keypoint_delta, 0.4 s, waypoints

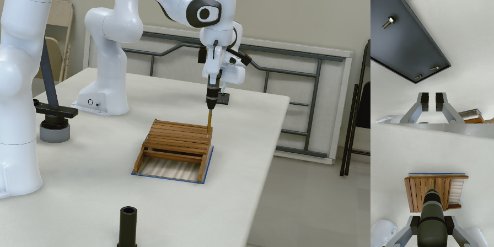R 125 473 1744, 0 100 0, -14 0 -99, 37. L 199 689 2365, -14 95 -26, 74 -8 -67, 10. Camera 751, 3 34 94, 100 -8 0

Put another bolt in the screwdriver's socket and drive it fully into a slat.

R500499500495500465505499535 L501513547508510537541509556
